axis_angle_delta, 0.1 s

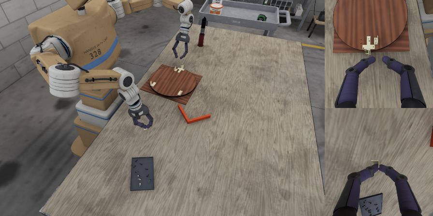R 459 -238 45, 23 12 -96, 89 37 26, 0, tips 0 -7 145, 0 6 146. L 423 362 81, 0 -50 -87, -100 7 -4, 15, tips 0 16 146, 0 -15 146. Base. Camera 760 -808 824, -25 65 -71, 93 37 1

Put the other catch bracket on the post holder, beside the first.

right position: -0.7 0.3 0.0; rotation: 0.93 0.25 -0.25 14.1; thumb: 0.0 0.9 -0.4; index: 0.0 -1.5 -0.7
left position: 0.0 0.0 0.0; gripper: 1.5; thumb: 0.0 0.0 0.0; index: 0.0 0.0 0.0
base: 0.0 0.0 0.0
